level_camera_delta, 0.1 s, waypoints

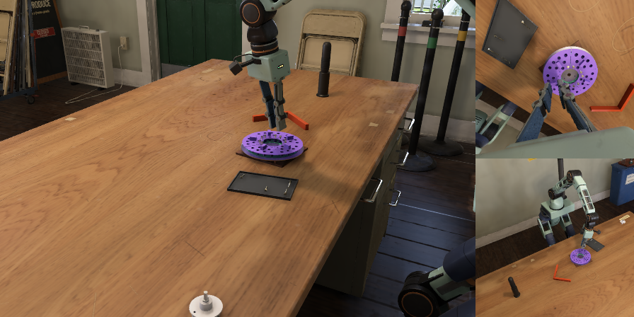R 102 401 1085, 20 98 7, -58 6 81, 17. Base. Camera 509, 0 42 91, 100 -1 0

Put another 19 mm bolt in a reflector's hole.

R495489483491463514499 B500500500
